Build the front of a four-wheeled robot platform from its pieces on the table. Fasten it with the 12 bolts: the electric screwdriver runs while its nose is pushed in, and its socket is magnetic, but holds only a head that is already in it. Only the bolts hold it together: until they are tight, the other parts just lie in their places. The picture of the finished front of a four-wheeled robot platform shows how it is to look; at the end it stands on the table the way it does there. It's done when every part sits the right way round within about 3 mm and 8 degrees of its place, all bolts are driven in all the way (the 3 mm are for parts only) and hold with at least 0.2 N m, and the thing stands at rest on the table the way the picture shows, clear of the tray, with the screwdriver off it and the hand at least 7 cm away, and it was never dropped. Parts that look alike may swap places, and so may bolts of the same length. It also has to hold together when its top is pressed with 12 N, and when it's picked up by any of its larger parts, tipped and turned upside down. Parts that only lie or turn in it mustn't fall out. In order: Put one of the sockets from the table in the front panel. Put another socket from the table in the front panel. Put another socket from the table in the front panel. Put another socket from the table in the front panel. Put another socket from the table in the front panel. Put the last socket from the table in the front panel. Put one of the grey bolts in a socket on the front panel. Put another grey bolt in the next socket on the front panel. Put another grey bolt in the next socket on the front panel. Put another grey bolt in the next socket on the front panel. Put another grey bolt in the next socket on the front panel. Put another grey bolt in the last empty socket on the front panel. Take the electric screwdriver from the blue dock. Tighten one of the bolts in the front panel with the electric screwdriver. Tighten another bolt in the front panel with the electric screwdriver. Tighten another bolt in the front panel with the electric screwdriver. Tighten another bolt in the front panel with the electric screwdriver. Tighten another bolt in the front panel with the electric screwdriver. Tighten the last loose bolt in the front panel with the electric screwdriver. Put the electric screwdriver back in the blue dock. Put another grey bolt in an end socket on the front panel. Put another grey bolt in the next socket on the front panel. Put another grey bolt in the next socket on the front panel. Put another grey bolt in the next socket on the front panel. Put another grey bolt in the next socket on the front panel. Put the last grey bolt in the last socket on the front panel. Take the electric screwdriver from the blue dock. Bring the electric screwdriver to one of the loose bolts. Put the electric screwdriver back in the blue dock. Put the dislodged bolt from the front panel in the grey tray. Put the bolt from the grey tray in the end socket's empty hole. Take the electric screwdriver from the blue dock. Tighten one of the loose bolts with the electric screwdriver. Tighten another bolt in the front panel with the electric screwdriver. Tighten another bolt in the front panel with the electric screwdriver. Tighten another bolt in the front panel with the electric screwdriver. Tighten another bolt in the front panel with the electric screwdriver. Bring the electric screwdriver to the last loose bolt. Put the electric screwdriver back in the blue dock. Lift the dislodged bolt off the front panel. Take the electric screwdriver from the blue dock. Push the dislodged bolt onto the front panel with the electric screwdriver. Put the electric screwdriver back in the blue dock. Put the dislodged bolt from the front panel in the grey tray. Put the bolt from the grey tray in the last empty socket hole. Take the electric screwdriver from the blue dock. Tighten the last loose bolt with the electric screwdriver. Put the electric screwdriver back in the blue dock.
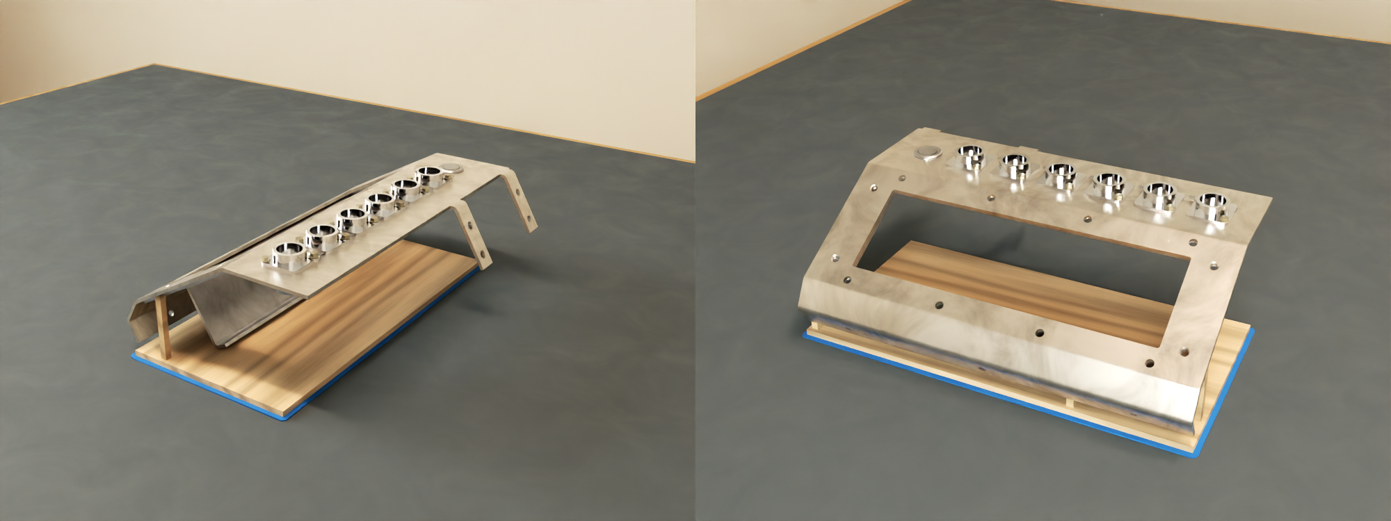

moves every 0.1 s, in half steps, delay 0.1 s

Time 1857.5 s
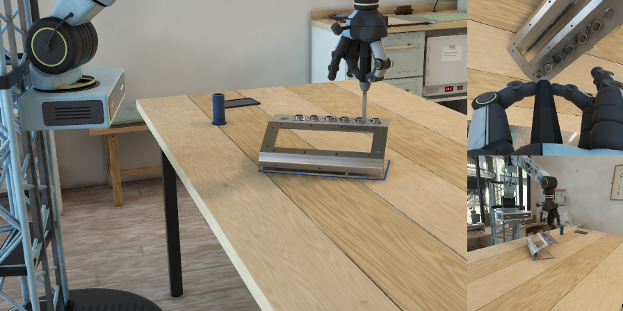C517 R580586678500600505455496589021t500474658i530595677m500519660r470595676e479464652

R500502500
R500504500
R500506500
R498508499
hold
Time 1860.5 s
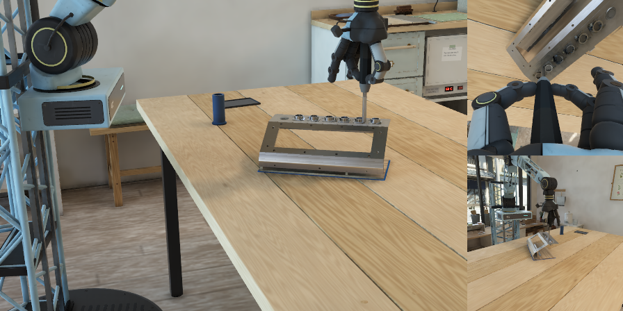C517 R580587678500600505455496589021t500474657i530595677m500519659r470595676e479464652

R499506502
hold
R500506500
hold
R500508500
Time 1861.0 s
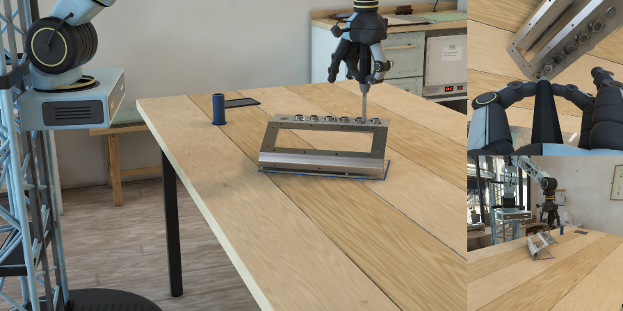C517 R580587678500600505455496589021t500474657i530595677m500519659r470595676e479464652

hold
hold
R500506497
hold
Rm500480490
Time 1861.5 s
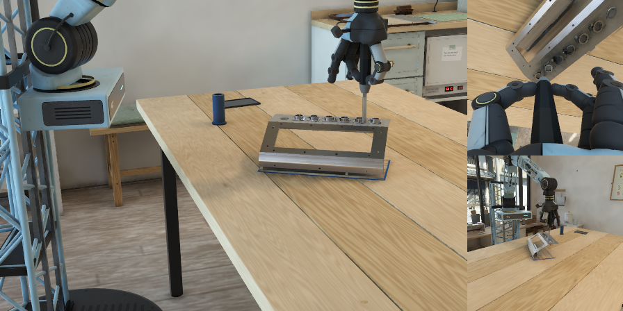C517 R580588678500600505454496589021t500474657i530595677m500519659r470595676e479464652

hold
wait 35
Rt500512495
R500500500
R500494500
R500484500
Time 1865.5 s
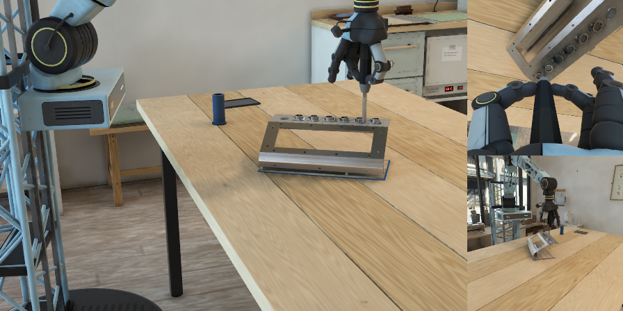C517 R580587678500600505455496589021t500474657i530595677m500519659r470595676e479464652

R498474499
R490472502m500480489
R481482507503500500500
R477494509
R475500508
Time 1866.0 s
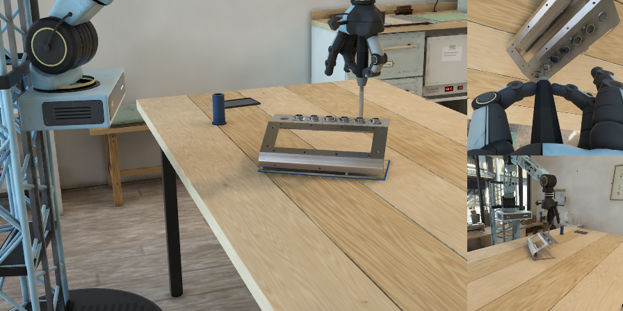C517 R577583679501600506455495589021t500474658i530595677m500519660r470595676e476461652

R481502507
R485500506
hold
hold
hold
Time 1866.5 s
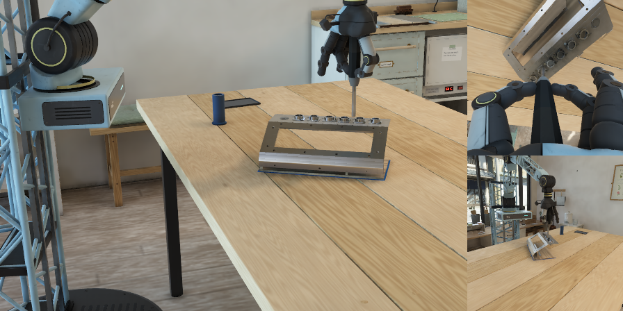C517 R573583680501600506455495589021t500474658i530595677m500519660r470595676e473459652

hold
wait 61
R496498502
R492500504
R491500505
R491502505
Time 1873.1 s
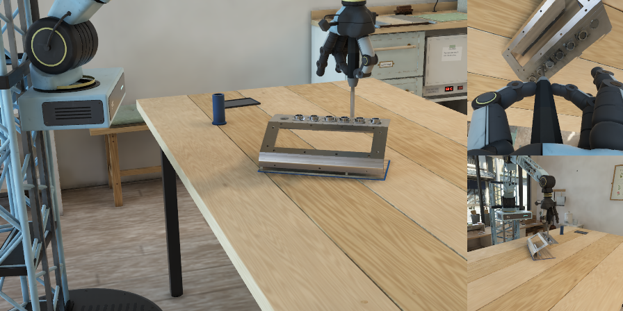C517 R572584680500600506455495589021t500474658i530595677m500519660r470595676e473459652

R492502504
R496502502
R499502502
R500502500
R498502499
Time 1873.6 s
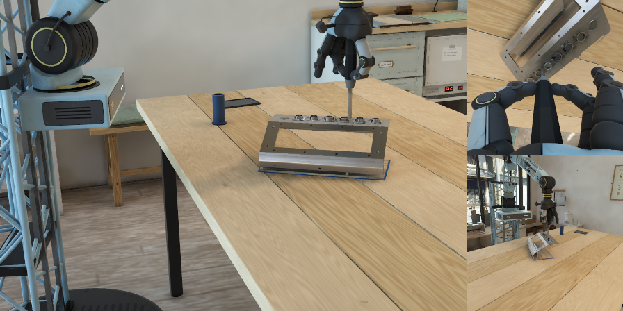C517 R571585681500600506455495589021t500474658i530595677m500519660r470595676e473458653

R498502499
R500502500
R500502500
hold
hold
hold
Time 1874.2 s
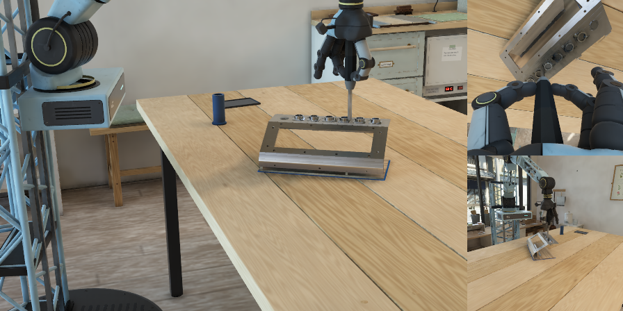C517 R571585681500600506455495589021t500474657i530595677m500519660r470595676e473459653

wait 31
Rm500479488
hold
hold
hold
hold
hold
hold
hold
hold
hold
hold
hold
hold
hold
Rt500512495
hold
hold
hold
hold
hold
hold
hold
hold
hold
hold
hold
hold
hold
hold
hold
hold
hold
hold
hold
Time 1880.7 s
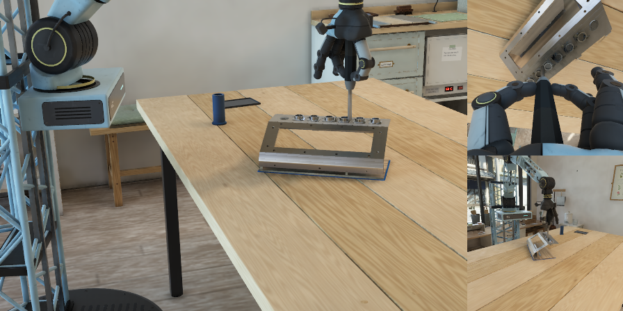C517 R571586681500600506455495589021t500474657i530595677m500519660r470595676e473459653

hold
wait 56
R500496500
hold
R498496499
hold
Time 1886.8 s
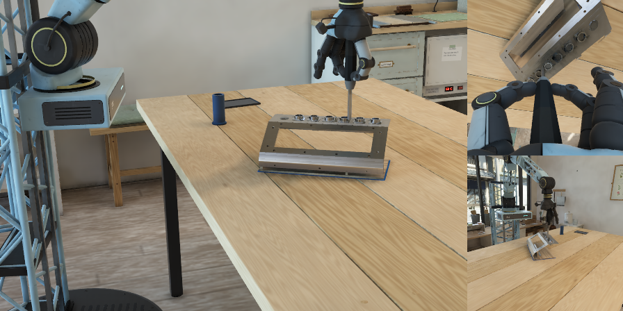C517 R571585681500600506455495589021t500474658i530595677m500519660r470595676e473458653

R498500499
R501502498502500501500
R504502493508500506500
R510502488512500510500
R518502491508500515500
